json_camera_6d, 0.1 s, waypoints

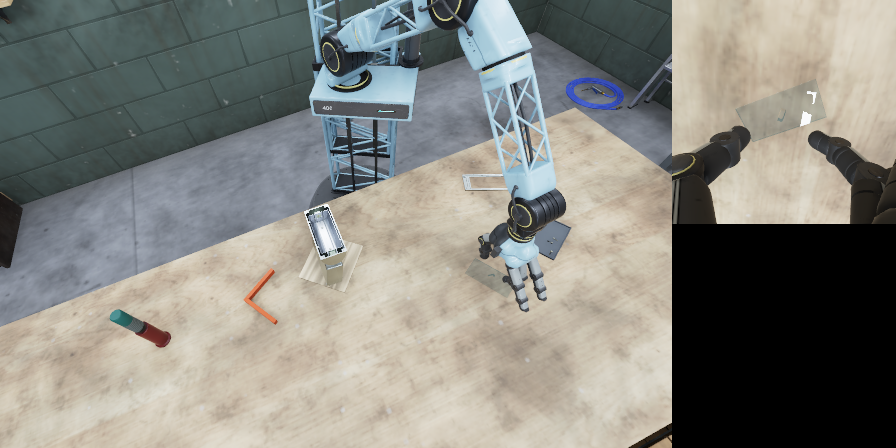R 464 123 940, 10 57 82, 45 71 -55, 66, tips 0 -51 176, 30 124 157, 0 38 178, -30 125 157. Base. Camera 970, -10 -56 -82
{"arm": {"position": [0.464, 0.123, 0.940], "rotation": [0.888, -0.421, 0.183, 0.448, 0.706, -0.549], "gripper": 0.066, "thumb": [0.000, -0.051, 0.176], "index": [0.030, 0.124, 0.157], "middle": [0.000, 0.038, 0.178], "ring": [-0.030, 0.125, 0.157]}, "base": [0.000, 0.000, 0.000]}

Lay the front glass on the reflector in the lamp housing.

{"arm": {"position": [0.467, 0.121, 0.943], "rotation": [0.950, -0.298, 0.091, 0.295, 0.766, -0.571], "gripper": 0.041, "thumb": [0.000, -0.033, 0.176], "index": [0.030, 0.125, 0.157], "middle": [0.000, 0.028, 0.178], "ring": [-0.030, 0.125, 0.157]}, "base": [0.000, 0.000, 0.001]}
